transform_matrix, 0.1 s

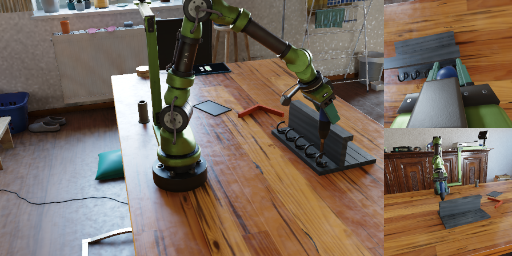R 449 -72 939, 53 4 -85, 9 -100 2, 40. Camera -171 -1057 1447, 18 88 -44, 97 -22 -4
matrix: 0.842 0.089 0.533 0.449 0.084 -0.996 0.035 -0.072 0.534 0.015 -0.846 0.939; gripper: 0.040

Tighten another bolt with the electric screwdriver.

matrix: 0.842 0.089 0.532 0.448 0.084 -0.996 0.035 -0.071 0.533 0.015 -0.846 0.935; gripper: 0.000
